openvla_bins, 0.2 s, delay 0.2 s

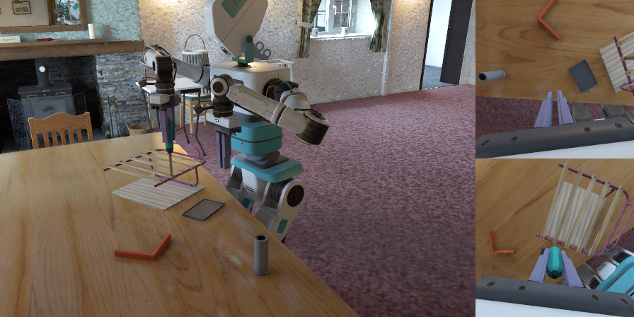R -249 -74 1505, 1 94 34, 40 -32 86, 28. L -43 19 1356, 2 94 35, -60 -27 75, 12. Base. Camera 1477, -2 -94 -35

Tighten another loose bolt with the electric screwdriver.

128 129 128 128 128 128 0 128 128 128 128 128 128 23 128 128 128
